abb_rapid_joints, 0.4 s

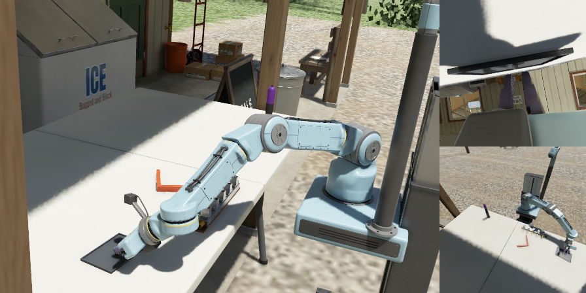R joints -56 72 15 53 -96 64 -92, 533 606 31, 76 1 -64, -1 100 0, 14. Torso joints 455. Base. Camera -20 1524 720, 31 -88 -36, -93 -36 9
MoveAbsJ [-55.6,71.7,15.1,52.7,-95.7,64.2,-91.6], vmax, fine, tool0;
g_MoveTo 14.4;
Set_torso [455.0];
Set_base [0.0,0.0,0.0];

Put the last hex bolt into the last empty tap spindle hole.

MoveAbsJ [-55.7,71.8,15.1,53.0,-95.9,63.9,-91.1], vmax, fine, tool0;
